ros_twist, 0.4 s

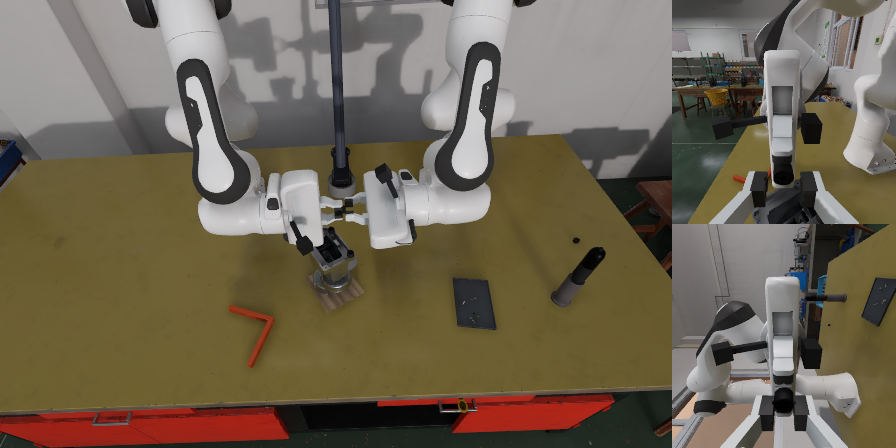R 432 -16 334, 0 100 -1, 0 -1 -100, 15. L 430 14 334, 0 -100 -1, -100 0 0, 27. Camera 969 -6 884, -67 -2 -74, 2 100 -4

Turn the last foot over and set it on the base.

right_twist: {linear: {x: -0.001, y: -0.025, z: -0.007}, angular: {x: -0.11, y: 0.01, z: 0.00}}
right_gripper: {position: 0.000}
left_twist: {linear: {x: -0.010, y: 0.111, z: -0.018}, angular: {x: 0.11, y: 0.01, z: 0.00}}
left_gripper: {position: 0.027}
